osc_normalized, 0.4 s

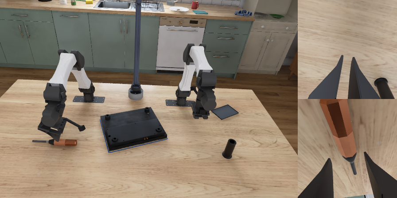R 452 -350 61, 0 -38 -93, 100 0 0, 52. L 332 329 125, 0 0 -100, 0 100 0, 14. Camera 1206 47 850, -81 3 -58, 0 100 5

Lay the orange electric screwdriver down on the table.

[-0.004, 0.000, 0.164, 0.000, 0.000, 0.000, -0.40, 0.000, 0.000, 0.000, 0.000, 0.000, 0.000, 0.62]
